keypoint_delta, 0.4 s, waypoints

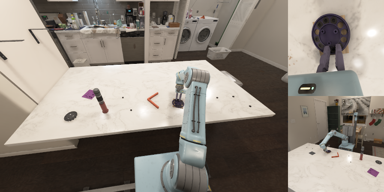R 287 606 585, -12 85 -52, -98 0 21, 15. Base. Camera 1397, 0 70 71, 100 0 0

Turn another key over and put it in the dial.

R499499500515501496486501502
